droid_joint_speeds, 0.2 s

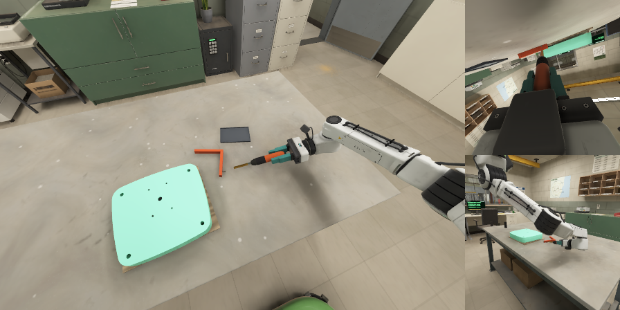R joints 75 60 -100 74 141 -70 87, 784 -104 831, 18 94 -28, -96 23 15, 30. Torso joints 459. Base. Head -20 56. Camera 509 171 1368, 52 -19 -83, -34 -94 0

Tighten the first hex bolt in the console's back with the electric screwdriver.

[-0.04, -0.08, -0.01, -0.07, -0.04, 0.02, -0.02, 0.99, 0.000, 0.000, 0.000, 0.00, 0.00, 0.00]
